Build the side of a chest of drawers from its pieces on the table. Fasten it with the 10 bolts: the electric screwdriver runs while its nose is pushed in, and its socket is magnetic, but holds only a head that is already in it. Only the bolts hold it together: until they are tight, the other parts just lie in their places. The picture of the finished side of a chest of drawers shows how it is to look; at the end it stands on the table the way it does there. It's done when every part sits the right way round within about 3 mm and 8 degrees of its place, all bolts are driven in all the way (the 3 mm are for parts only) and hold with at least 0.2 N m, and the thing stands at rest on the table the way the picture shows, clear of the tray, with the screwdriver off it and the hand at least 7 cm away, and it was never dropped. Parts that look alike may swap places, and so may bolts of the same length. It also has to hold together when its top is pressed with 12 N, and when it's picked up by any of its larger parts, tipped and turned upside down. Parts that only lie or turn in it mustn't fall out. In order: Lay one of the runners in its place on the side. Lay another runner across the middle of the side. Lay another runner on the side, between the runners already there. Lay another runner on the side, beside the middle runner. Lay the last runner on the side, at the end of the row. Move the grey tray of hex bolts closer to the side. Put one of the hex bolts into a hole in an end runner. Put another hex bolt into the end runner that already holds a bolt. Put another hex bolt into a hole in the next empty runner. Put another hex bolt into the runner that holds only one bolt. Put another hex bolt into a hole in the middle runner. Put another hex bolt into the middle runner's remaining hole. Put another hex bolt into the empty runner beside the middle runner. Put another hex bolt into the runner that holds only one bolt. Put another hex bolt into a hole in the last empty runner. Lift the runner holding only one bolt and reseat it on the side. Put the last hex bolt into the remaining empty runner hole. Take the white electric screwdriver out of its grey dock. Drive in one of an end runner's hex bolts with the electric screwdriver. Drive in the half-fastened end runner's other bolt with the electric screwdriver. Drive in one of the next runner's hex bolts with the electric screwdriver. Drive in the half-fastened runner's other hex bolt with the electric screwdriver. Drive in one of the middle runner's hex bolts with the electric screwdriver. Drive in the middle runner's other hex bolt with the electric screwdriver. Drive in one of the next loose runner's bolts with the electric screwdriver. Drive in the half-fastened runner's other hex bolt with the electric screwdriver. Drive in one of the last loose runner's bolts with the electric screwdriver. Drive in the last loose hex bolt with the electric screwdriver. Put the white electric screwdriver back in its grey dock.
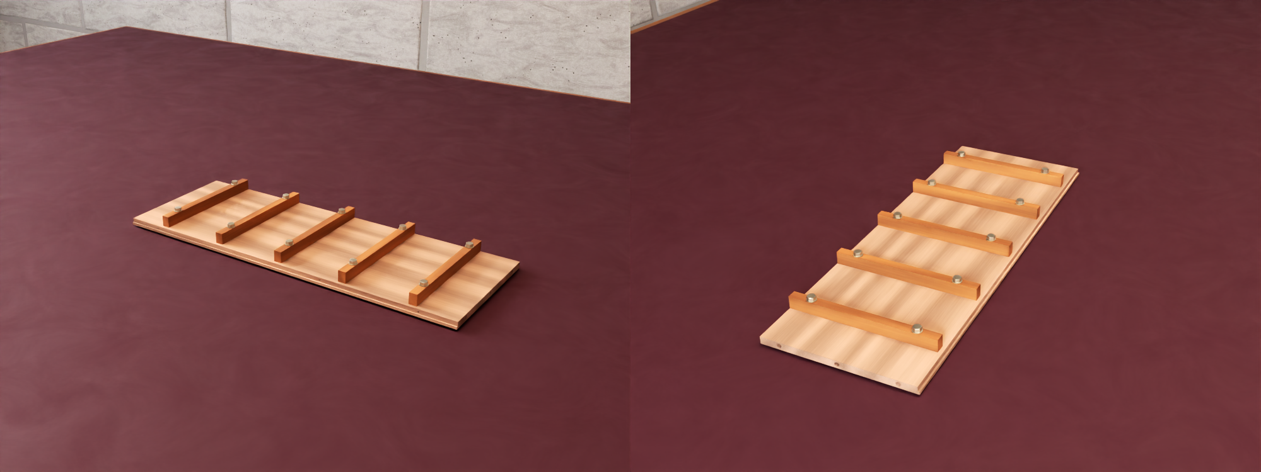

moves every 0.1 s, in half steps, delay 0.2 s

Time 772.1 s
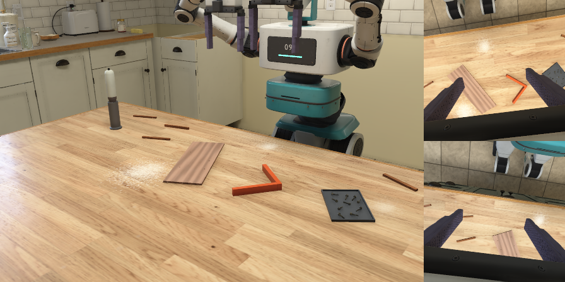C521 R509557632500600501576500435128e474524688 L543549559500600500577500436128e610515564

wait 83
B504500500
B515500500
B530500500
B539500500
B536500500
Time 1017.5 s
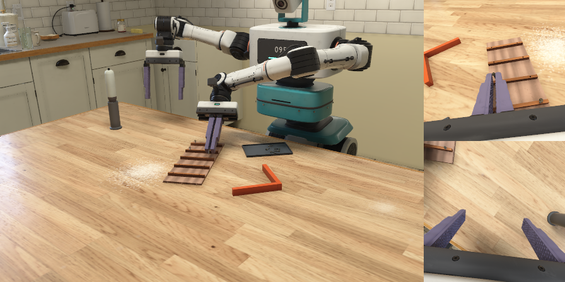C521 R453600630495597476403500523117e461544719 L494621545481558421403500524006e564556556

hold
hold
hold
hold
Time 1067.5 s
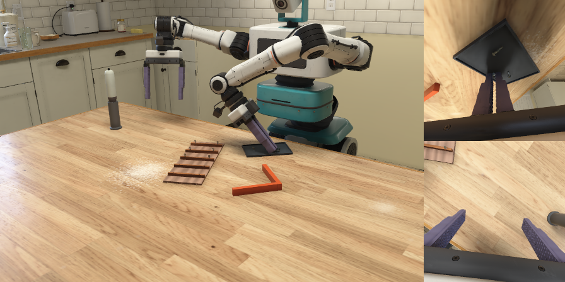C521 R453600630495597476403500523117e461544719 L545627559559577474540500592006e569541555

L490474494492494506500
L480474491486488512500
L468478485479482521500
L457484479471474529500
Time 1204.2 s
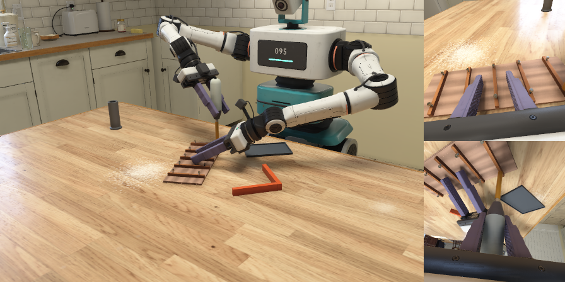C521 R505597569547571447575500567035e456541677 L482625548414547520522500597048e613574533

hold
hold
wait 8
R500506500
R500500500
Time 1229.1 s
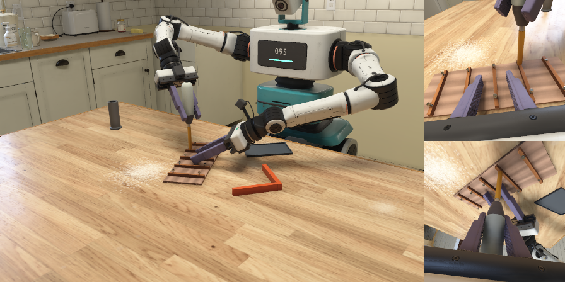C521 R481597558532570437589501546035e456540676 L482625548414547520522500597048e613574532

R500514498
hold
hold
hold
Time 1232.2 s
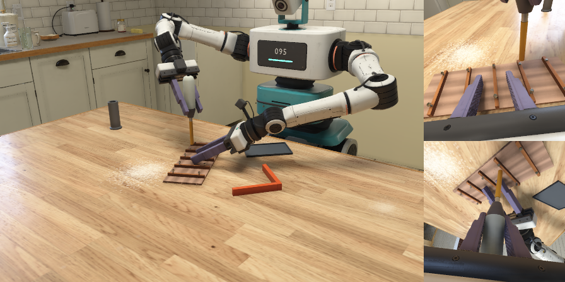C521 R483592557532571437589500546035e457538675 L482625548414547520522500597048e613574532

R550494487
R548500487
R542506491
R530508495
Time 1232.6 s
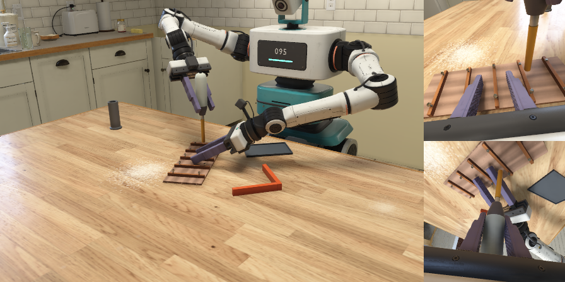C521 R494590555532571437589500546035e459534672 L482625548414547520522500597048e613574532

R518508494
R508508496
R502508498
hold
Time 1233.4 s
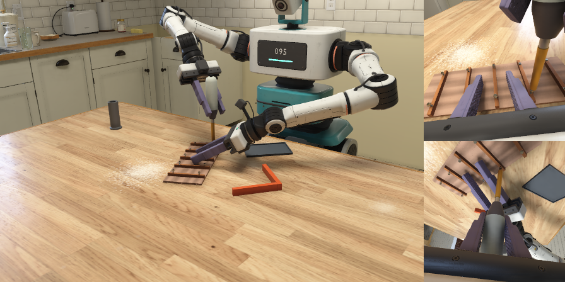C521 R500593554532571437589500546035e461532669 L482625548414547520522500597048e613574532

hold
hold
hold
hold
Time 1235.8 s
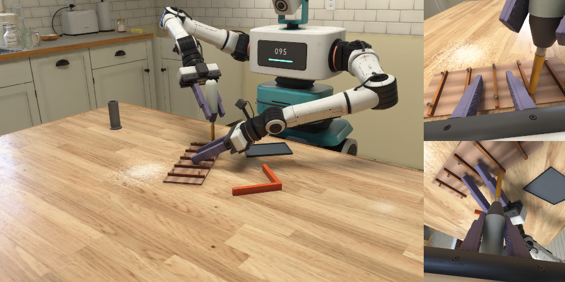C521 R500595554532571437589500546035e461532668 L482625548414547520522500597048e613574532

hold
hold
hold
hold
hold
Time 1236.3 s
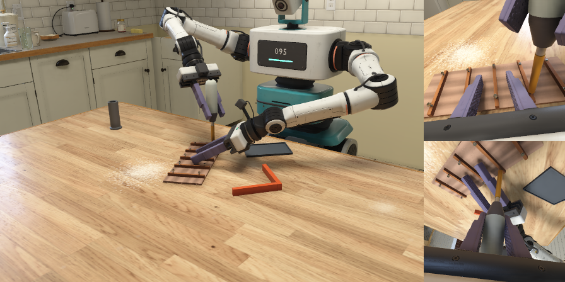C521 R500595554532571437589500546035e461532668 L482625548414547520522500597048e613574532

hold
hold
R498506498
R498510498
R498514498
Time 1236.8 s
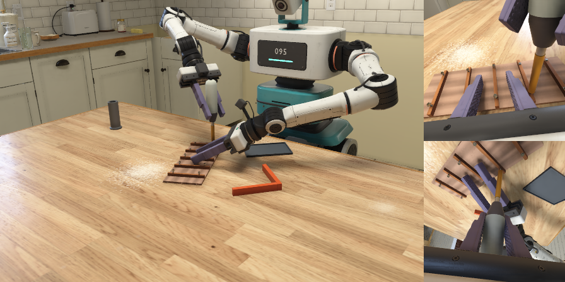C521 R500595554532571437589500546035e461532668 L482625548414547520522500597048e613574532

R498518498
hold
R498514498
hold
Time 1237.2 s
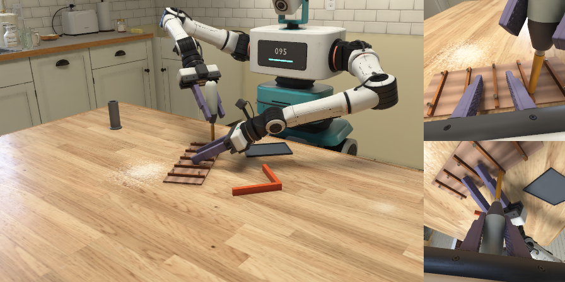C521 R500596554532571437589500546035e461533668 L482625548414547520522500597048e613574532

hold
R498514498
hold
hold
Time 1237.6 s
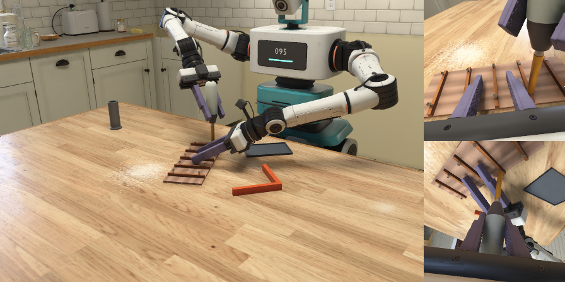C521 R500596553532570437589500546035e461533668 L482625548414547520522500597048e613574532

hold
hold
hold
hold
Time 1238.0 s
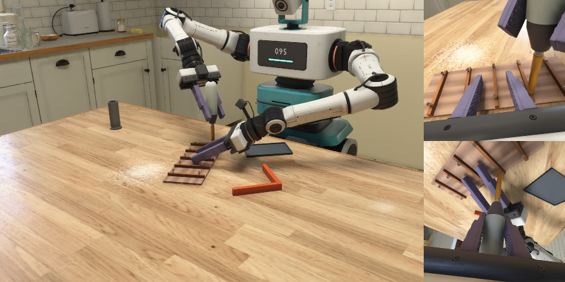C521 R500596553532571437589500546035e461533668 L482625548414547520522500597048e613574532

hold
R500514498
hold
hold
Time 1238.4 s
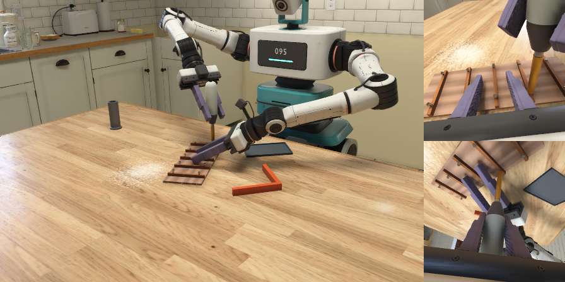C521 R500596553532571437589500546035e461533668 L482625548414547520522500597048e613574532

hold
hold
hold
R498514500
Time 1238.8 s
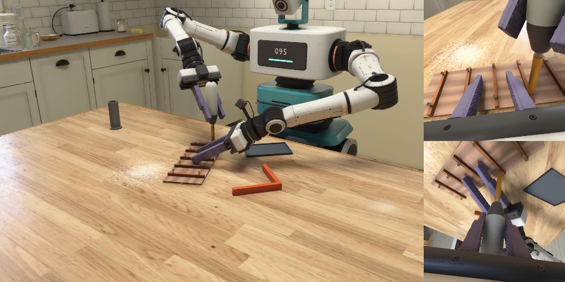C521 R500597553532571437589500546035e461533668 L482625548414547520522500597048e613574532

hold
hold
hold
hold
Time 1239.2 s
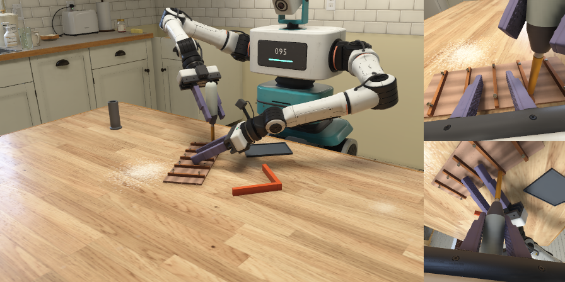C521 R500597553532570437589500546035e461533668 L482625548414547520522500597048e613574532

hold
R500514498
hold
hold
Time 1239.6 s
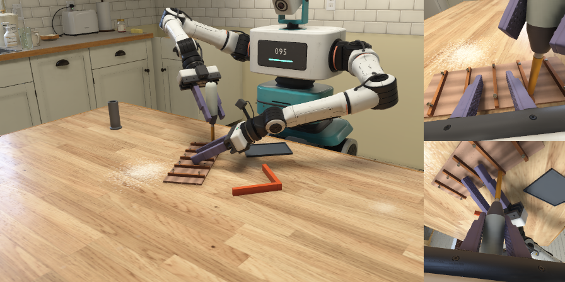C521 R500597553532570437589500546035e461533668 L482625548414547520522500597048e613574532

hold
hold
R498514500
hold
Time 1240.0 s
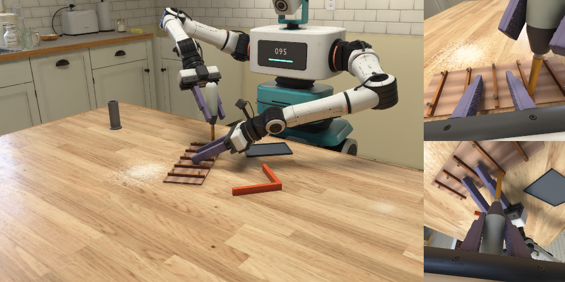C521 R500597553532571437589500546035e461533668 L482625548414547520522500597048e613574532

hold
hold
hold
hold
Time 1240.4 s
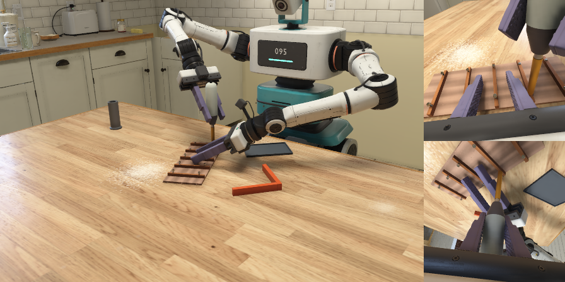C521 R500597553532570437589500546035e461533668 L482625548414547520522500597048e613574532

hold
hold
R500514498
hold
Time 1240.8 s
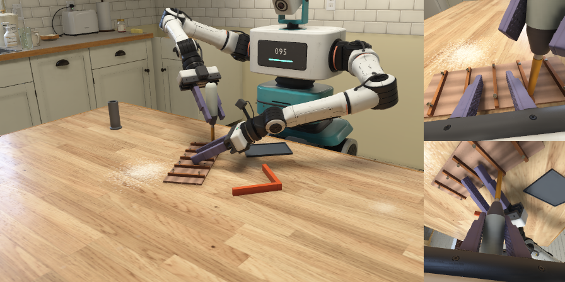C521 R500597553532570437589500546035e461533668 L482625548414547520522500597048e613574532

hold
hold
hold
hold
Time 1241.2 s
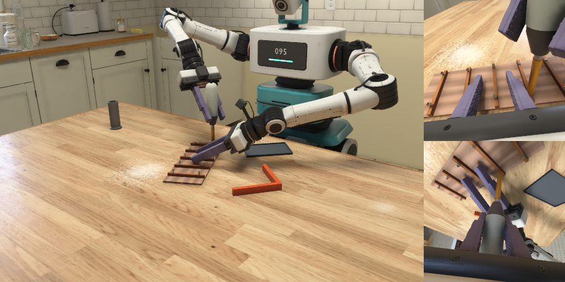C521 R500597553532571437589500546035e461533668 L482625548414547520522500597048e613574532

hold
hold
R498514500
hold
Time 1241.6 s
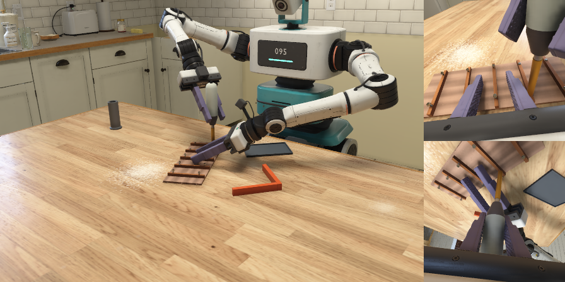C521 R500597553532571437589500546035e461533668 L482625548414547520522500597048e613574532

hold
hold
hold
hold
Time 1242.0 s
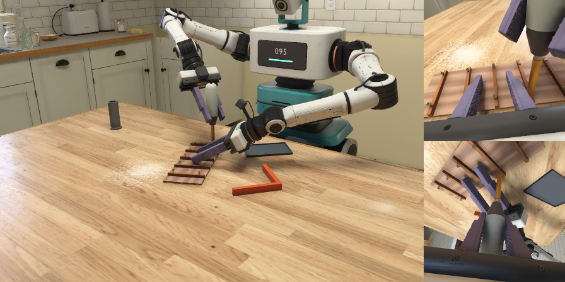C521 R500598553532570437589500546035e461534668 L482625548414547520522500597048e613574532

hold
hold
hold
hold
hold
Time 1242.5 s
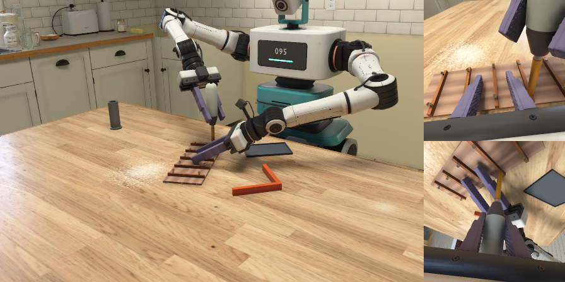C521 R500598553532570437589500546035e461534668 L482625548414547520522500597048e613574532

hold
hold
hold
hold
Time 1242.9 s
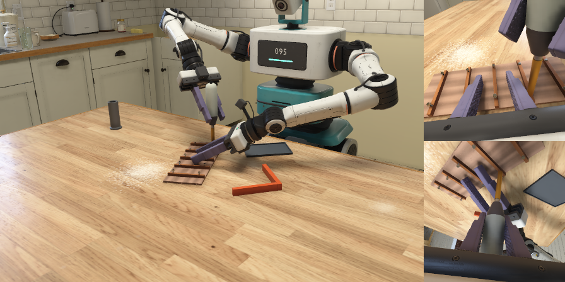C521 R500598553532570437589500546035e461534668 L482625548414547520522500597048e613574532

hold
hold
hold
hold
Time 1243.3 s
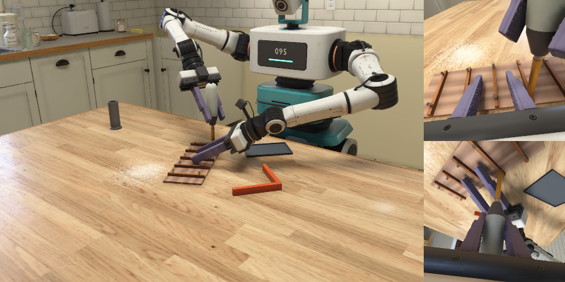C521 R500598553532570437589500546035e461534668 L482625548414547520522500597048e613574532

hold
hold
hold
hold
hold
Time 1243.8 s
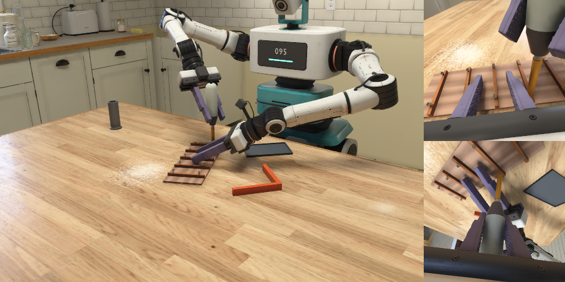C521 R500598553532570437589500546035e461534668 L482625548414547520522500597048e613574532

hold
hold
hold
hold
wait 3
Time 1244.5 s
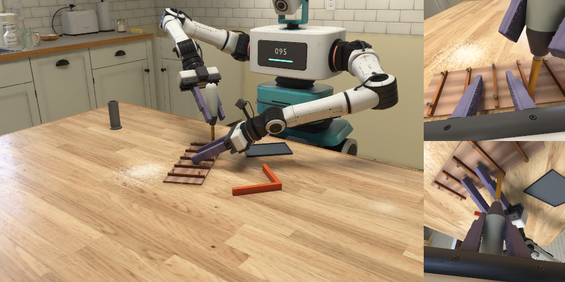C521 R500598553532570437589500546035e461534668 L482625548414547520522500597048e613574532

hold
hold
hold
hold
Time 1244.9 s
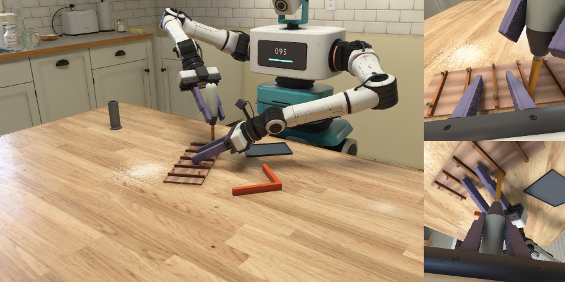C521 R500598553532570437589500546035e461534668 L482625548414547520522500597048e613574532

hold
hold
hold
hold
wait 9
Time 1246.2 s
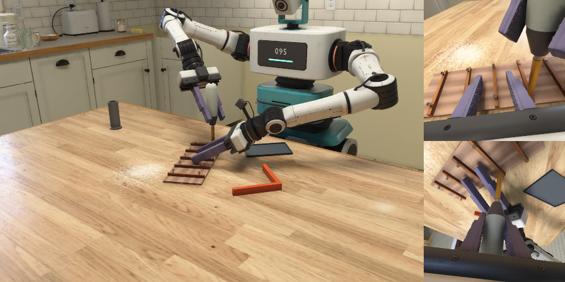C521 R500598553532570437589500546035e461534668 L482625548414547520522500597048e613574532

hold
hold
R500508498
R500502500
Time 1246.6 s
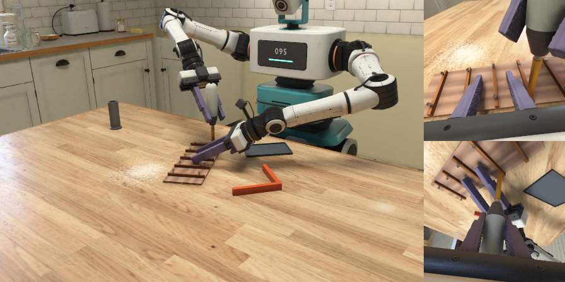C521 R500598553532570437589500546035e461534668 L482625548414547520522500597048e613574532

R500496500
R498494500
R498488500
R498482500
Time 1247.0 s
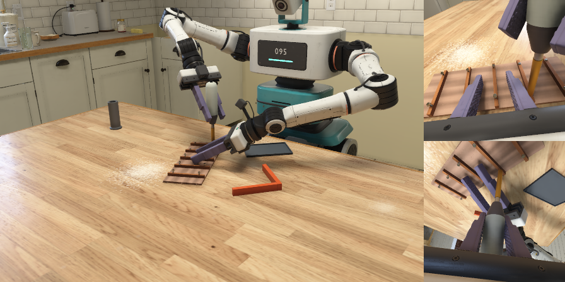C521 R500597553532570437589500546035e461533668 L482625548414547520523500597048e613574532

R500480500
R500486498
R498484498
R500478498
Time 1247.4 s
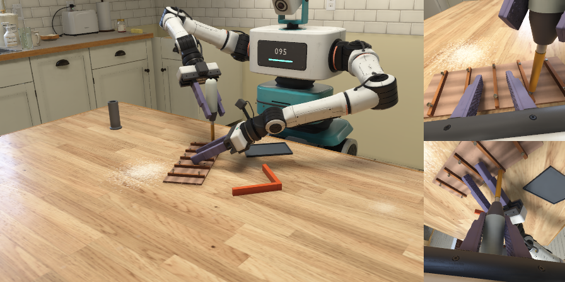C521 R500594554532571437589500546035e461532668 L482625548414547520522500597048e613574532

R500468498
R498462496
R496460490
R495460480
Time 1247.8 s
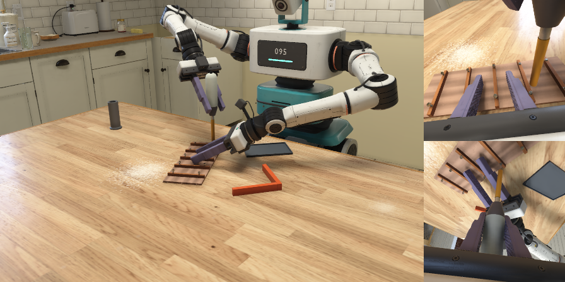C521 R500589553532571437589500546035e462530669 L482625548414547520522500597048e613574532

R493468468
R491482460
R489498456
R487508458
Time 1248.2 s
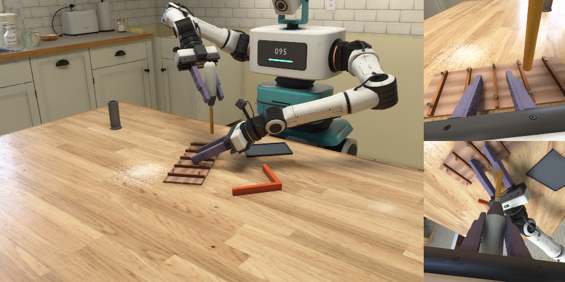C521 R499580549532571437589500546035e464528666 L482625548414547520522500597048e613574532

R489520466
R493526476
R494530486
R496528494
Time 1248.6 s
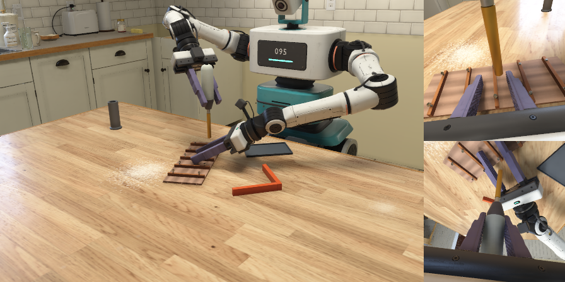C521 R497582540532571438589500546035e465531658 L482625548414547520522500597048e613574532

R498526498
R498524500
R498522500
R498518500
